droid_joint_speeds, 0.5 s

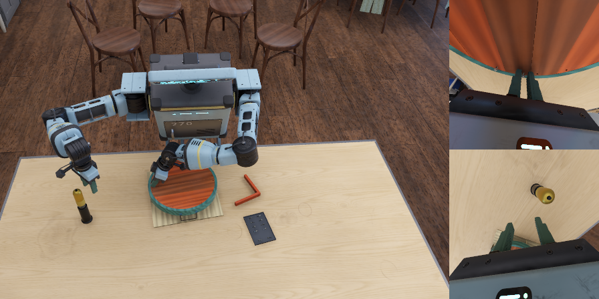R joints 116 71 -70 106 -86 107 -100, 456 -414 247, -1 0 -100, -71 -71 1, 44. L joints 116 -4 -102 104 74 -55 18, 325 -187 92, 0 -44 -90, 100 -8 4, 12. Torso joints 389. Base. Camera 1505 -17 1495, -70 8 -71, 9 100 3

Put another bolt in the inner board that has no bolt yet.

[0.00, 0.00, 0.00, 0.00, 0.00, 0.00, 0.00, 0.60, 0.07, -0.02, 0.06, -0.02, 0.15, -0.11, -0.04, 0.88, 0.000, 0.000, 0.000, 0.000]
